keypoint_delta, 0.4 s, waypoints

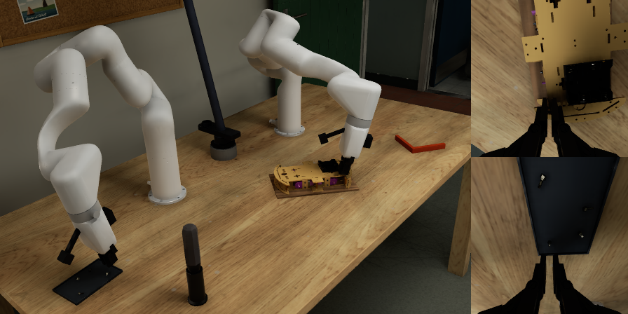R -371 758 1031, 14 98 16, -77 1 64, 10. L 307 740 1419, -23 97 0, 2 1 100, 5. Camera 815, -3 44 90, 100 6 0

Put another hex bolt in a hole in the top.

R500528502501500494505500499 L500502500499499496499500506
